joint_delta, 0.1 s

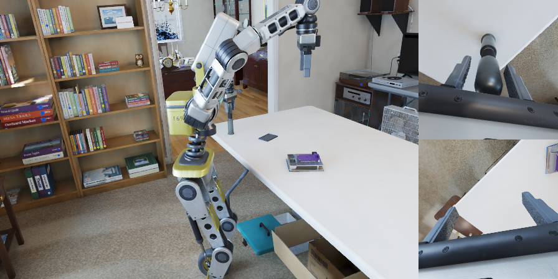R joints 149 23 -128 55 -42 115 -156, 442 -231 1367, 0 0 -100, 0 100 0, 110. L joints 80 117 -103 60 -74 74 -93, 60 747 940, 0 0 -100, -54 -84 0, 58. Torso joints 454. Base. Camera 316 -1383 1580, -18 91 -37, 98 16 -8

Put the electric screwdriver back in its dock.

L480503540498497529499500 B500500500
